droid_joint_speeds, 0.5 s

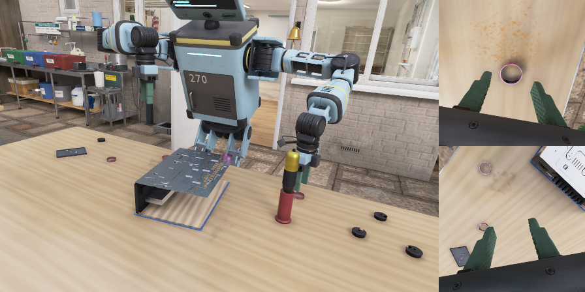R joints 118 18 -89 91 -84 93 -76, 489 -38 278, 0 0 -100, 50 87 0, 48. L joints 116 81 -125 98 -94 60 -84, 385 526 50, 0 0 -100, -98 19 0, 58. Torso joints 449. Base. Camera 1269 638 480, -85 -41 -35, -45 89 5

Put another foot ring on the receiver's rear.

[0.00, 0.00, 0.00, 0.00, 0.00, 0.00, 0.00, 0.56, -0.15, -0.10, -0.03, -0.11, 0.02, -0.18, 0.00, 0.47, 0.000, 0.000, 0.000, 0.000]
